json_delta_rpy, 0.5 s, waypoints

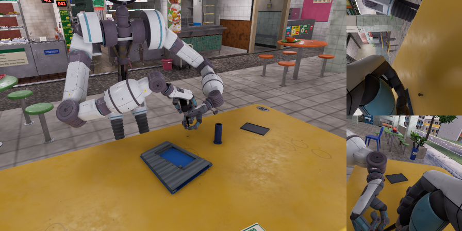R 491 188 954, -22 25 -94, 42 90 14, 23, tips 20 30 153, 33 71 154, 7 74 154. L 458 229 808, 59 -59 -55, 71 71 0, 0, tips 24 -52 132, 28 -65 135, 9 -55 81. Base. Camera 1529 -368 1458, -83 38 -42, 43 90 -3

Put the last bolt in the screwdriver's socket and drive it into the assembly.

{"right": {"position": {"x": -0.1, "y": -3.3, "z": 6.2}, "rotation": {"roll": 2.9, "pitch": -5.2, "yaw": 14.4}, "grip": 0.07, "thumb": {"thumb_x": 2.6, "thumb_y": 31.2, "thumb_z": -10.0}, "index": {"index_x": -2.2, "index_y": -14.3, "index_z": -5.7}, "middle": {"middle_x": 0.7, "middle_y": -19.6, "middle_z": -9.6}}, "left": {"position": {"x": 0.2, "y": 0.1, "z": 0.2}, "rotation": {"roll": 0.2, "pitch": 0.0, "yaw": -0.1}, "thumb": {"thumb_x": -0.5, "thumb_y": -1.6, "thumb_z": -1.4}, "index": {"index_x": 0.4, "index_y": 2.2, "index_z": -1.8}, "middle": {"middle_x": 0.0, "middle_y": 0.0, "middle_z": 0.1}}, "base": {"forward": 0.2, "left": -0.1, "turn_left": 0.0}}
